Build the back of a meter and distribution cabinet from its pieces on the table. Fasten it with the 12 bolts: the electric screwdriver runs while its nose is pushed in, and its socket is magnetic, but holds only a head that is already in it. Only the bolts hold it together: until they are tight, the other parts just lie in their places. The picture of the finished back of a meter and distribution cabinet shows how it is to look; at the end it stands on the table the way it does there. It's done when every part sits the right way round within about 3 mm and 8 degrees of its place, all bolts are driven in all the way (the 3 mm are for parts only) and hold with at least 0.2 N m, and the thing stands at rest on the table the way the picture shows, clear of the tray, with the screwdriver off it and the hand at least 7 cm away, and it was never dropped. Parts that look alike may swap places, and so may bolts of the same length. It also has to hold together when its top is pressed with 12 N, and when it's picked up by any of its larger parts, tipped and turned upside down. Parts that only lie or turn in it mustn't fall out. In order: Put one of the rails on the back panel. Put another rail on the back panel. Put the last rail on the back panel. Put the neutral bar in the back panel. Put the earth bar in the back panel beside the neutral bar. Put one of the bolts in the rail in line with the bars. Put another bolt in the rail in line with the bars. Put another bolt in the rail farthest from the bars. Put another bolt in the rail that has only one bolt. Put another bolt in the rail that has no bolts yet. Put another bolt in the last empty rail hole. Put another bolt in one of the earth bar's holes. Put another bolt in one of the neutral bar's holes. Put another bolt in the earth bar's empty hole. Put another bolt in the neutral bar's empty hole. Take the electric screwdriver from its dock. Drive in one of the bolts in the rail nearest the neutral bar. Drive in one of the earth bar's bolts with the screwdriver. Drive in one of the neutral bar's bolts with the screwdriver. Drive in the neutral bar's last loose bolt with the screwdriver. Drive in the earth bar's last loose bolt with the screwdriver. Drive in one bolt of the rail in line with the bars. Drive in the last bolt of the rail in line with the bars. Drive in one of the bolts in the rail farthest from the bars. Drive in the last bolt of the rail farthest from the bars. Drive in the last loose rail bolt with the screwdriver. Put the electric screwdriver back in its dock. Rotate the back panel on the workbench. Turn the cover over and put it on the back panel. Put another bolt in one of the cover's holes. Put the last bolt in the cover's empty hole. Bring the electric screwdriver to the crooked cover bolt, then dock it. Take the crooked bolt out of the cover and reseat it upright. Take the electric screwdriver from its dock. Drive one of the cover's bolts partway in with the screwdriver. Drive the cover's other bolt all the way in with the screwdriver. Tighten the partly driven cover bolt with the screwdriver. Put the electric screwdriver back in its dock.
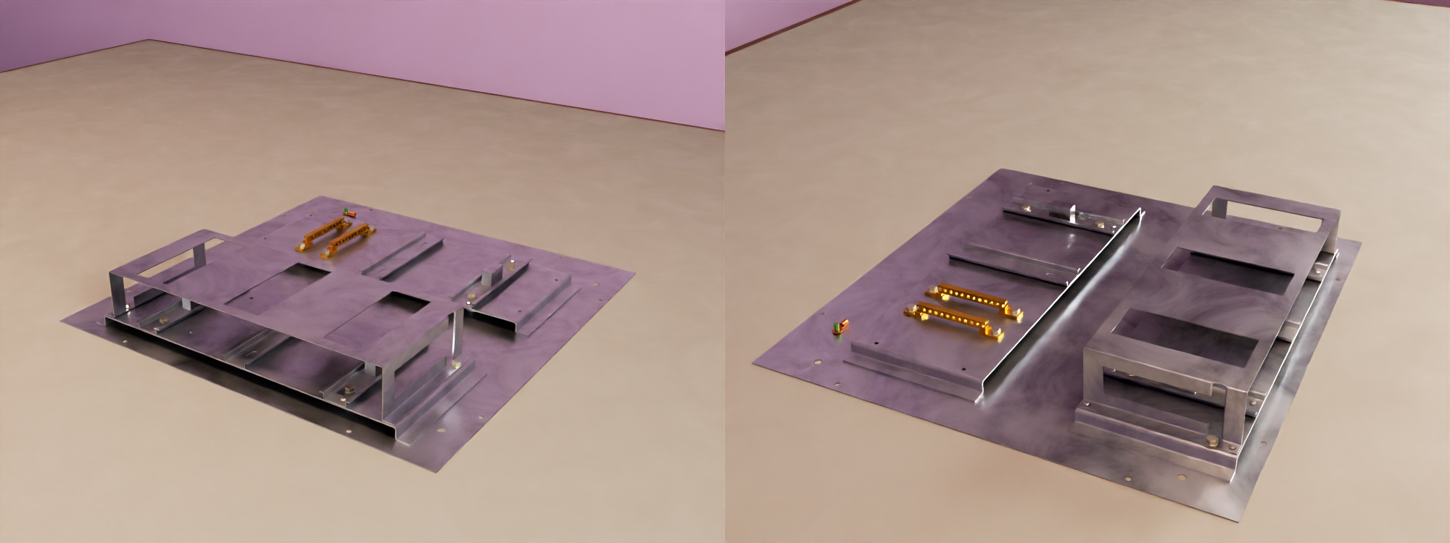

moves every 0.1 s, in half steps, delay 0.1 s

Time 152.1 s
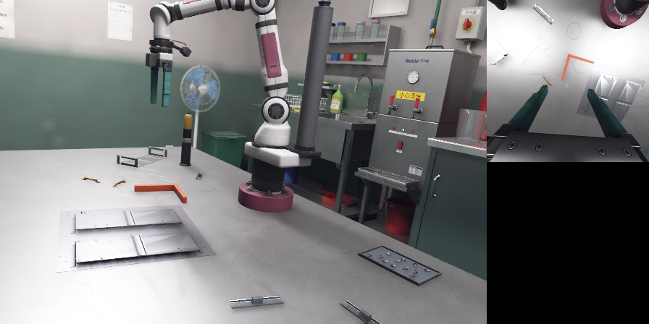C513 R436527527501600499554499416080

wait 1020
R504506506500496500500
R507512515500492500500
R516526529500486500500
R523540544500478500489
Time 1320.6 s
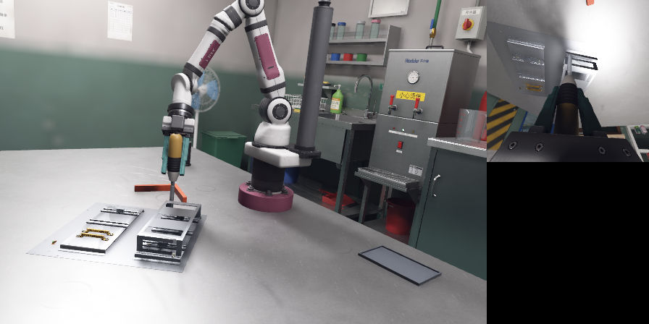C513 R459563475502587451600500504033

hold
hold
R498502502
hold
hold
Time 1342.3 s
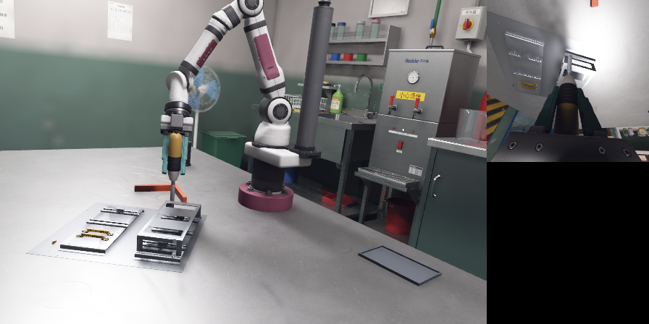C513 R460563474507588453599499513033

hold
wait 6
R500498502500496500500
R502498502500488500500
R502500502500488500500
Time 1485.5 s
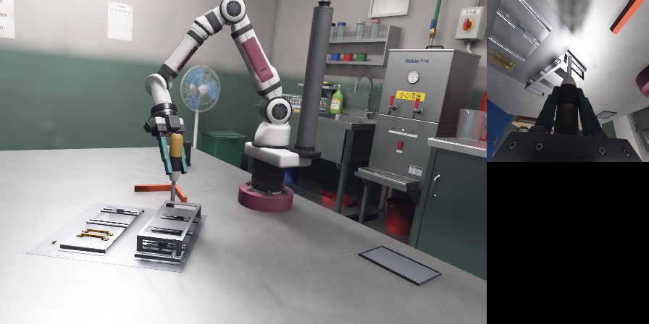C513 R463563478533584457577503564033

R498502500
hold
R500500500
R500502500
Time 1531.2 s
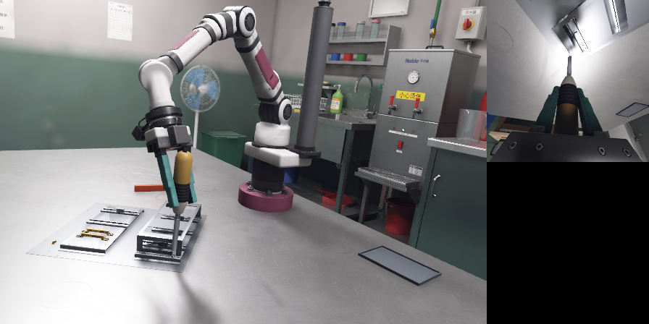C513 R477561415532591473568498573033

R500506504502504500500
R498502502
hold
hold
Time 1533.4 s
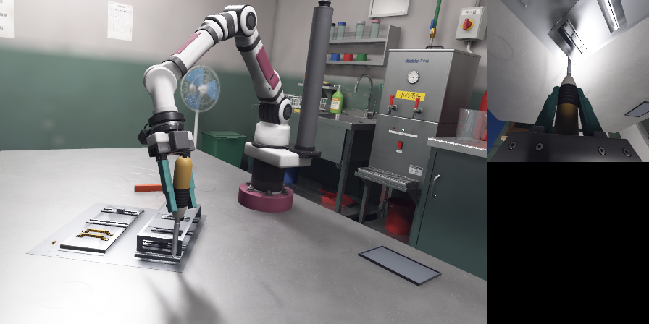C513 R476564415528591471575498566033

hold
R500500500
R500502500
hold
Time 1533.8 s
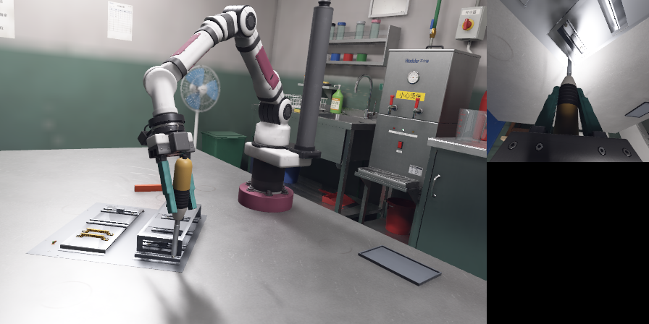C513 R476564415528591471575498566033

R500502500
R500504502
R500506502
R500506500
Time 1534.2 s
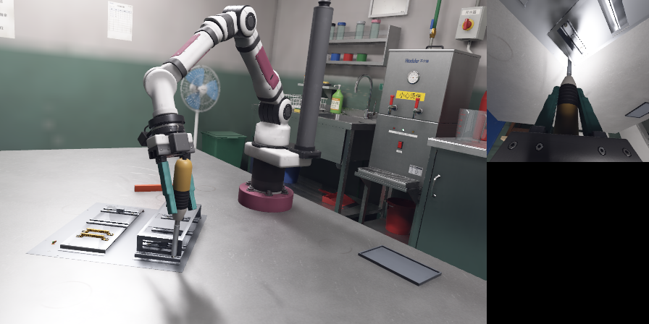C513 R476565415528591470575498566033

hold
hold
hold
hold
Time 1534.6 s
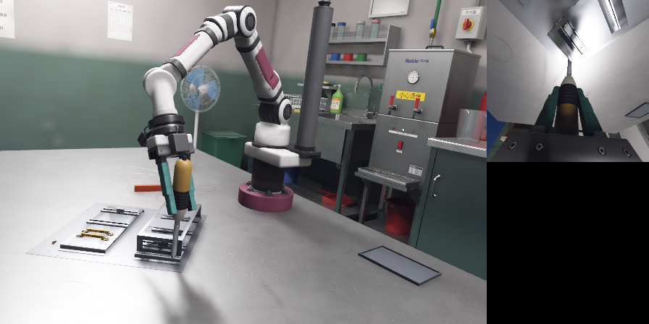C513 R476565415528591471575498566033

hold
R500504500
hold
hold
R496502502498500496500
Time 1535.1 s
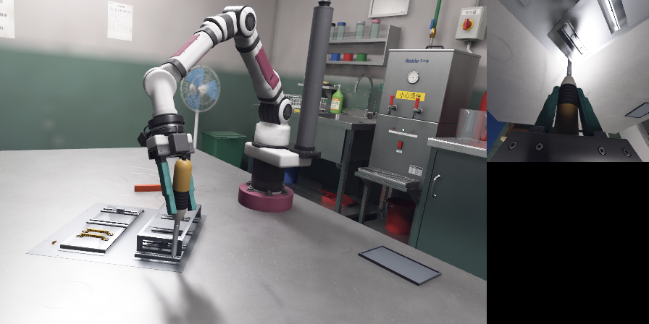C513 R476565415528591471575498566033

R492502503495500492500
R494504504497500492500
hold
R500508500
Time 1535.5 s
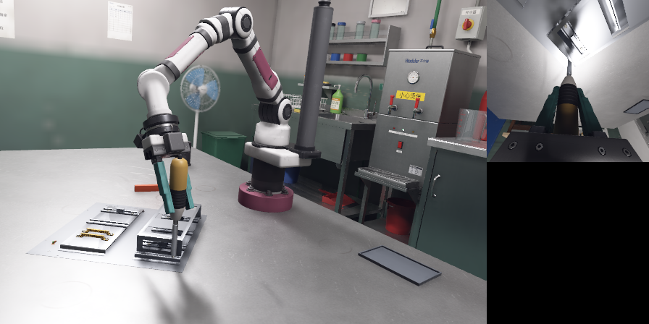C513 R475564416533589469575496566033

hold
R500508500
hold
hold
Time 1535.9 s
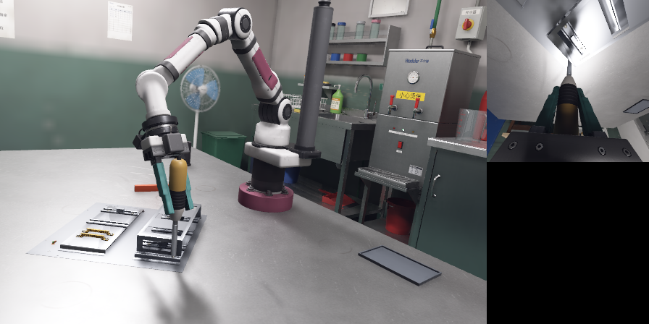C513 R475565416533589469575495566033

hold
hold
hold
R500508500
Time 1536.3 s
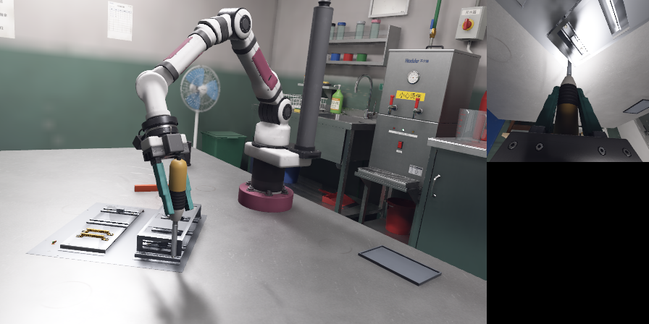C513 R475565416533589469575495566033

hold
hold
hold
hold
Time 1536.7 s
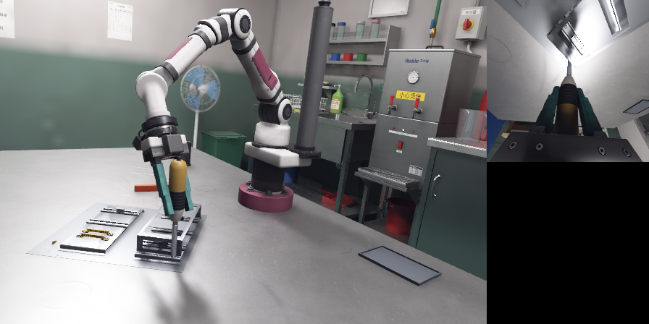C513 R475565416533589469575495566033

hold
hold
R500508500
hold
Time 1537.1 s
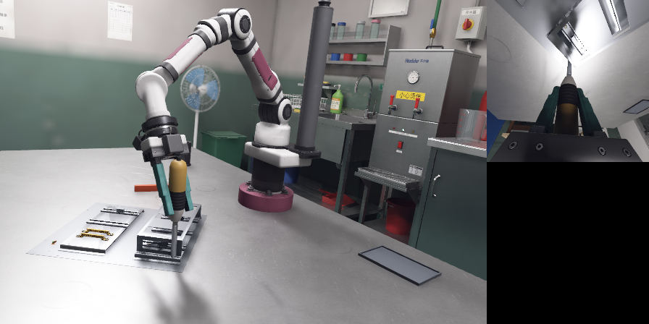C513 R475565416533589469575495566033

hold
hold
hold
hold
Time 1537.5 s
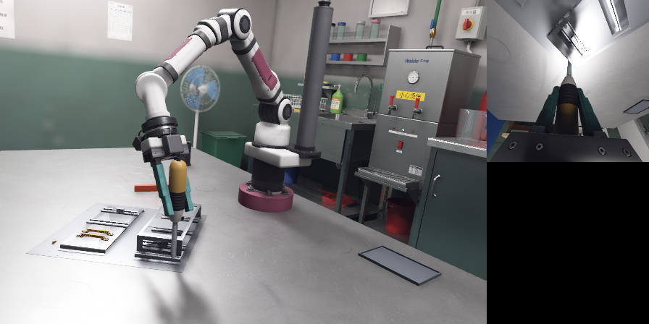C513 R475566416533589469575495566033

R500508500
hold
hold
hold
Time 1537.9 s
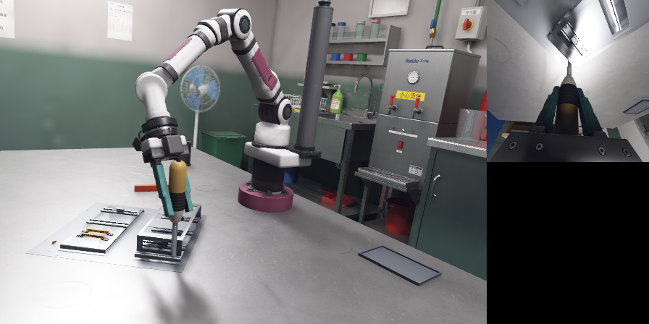C513 R475566416533589469575495566033

hold
hold
hold
R502508500
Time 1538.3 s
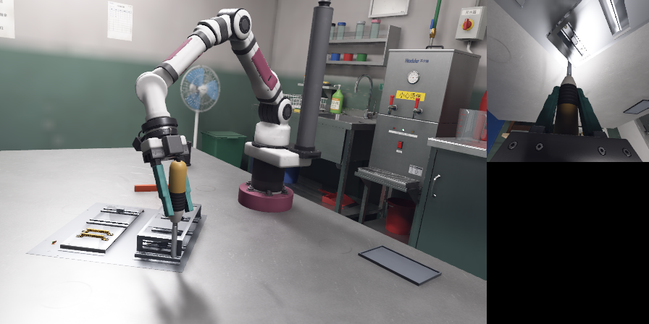C513 R475566416533589469575495566033

hold
hold
R500508500
hold
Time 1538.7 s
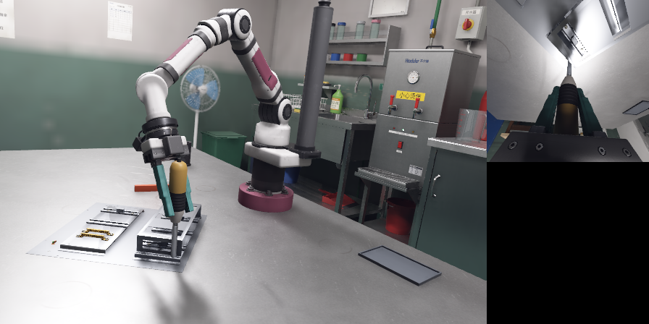C513 R475566416533589469574496567033

hold
hold
hold
hold
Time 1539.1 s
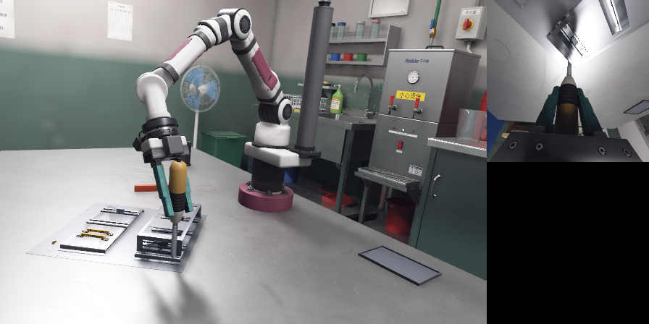C513 R475566416533589469575495566033

hold
hold
hold
hold
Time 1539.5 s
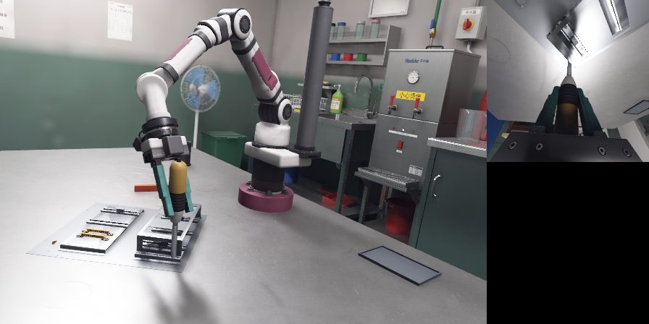C513 R475566416533589469575495566033

hold
hold
hold
hold
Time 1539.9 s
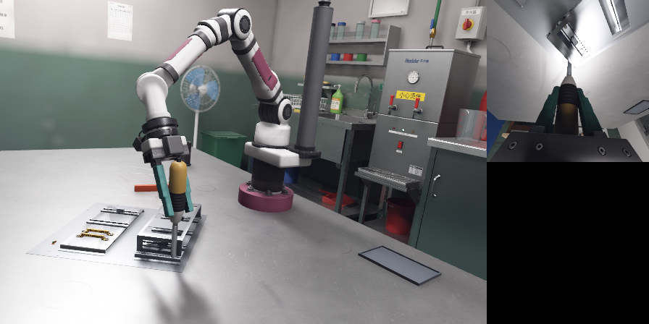C513 R475566416533589469575495566033

hold
hold
hold
hold
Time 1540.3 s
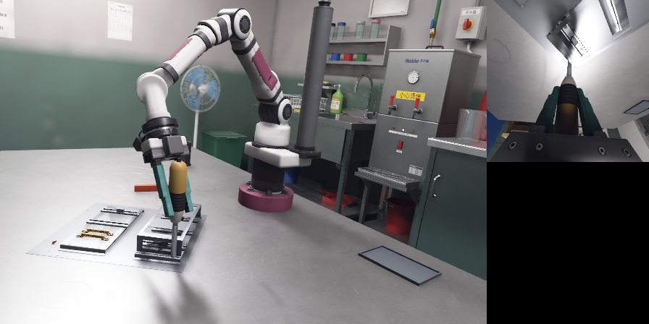C513 R475566416533589469575495566033

hold
hold
hold
hold
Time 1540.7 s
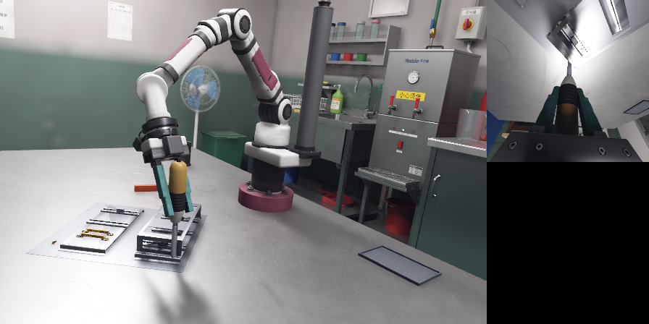C513 R475566416533589469575495566033

hold
hold
hold
hold
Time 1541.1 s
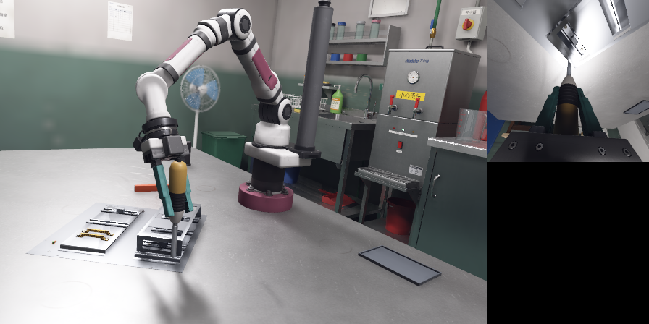C513 R475566416533589469575495566033

hold
hold
hold
hold
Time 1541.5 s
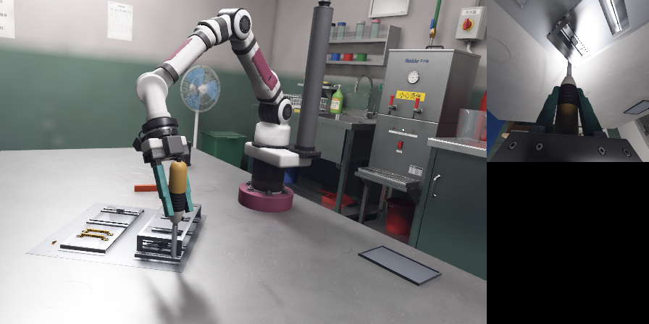C513 R475566416533589469575495566033

hold
hold
hold
hold
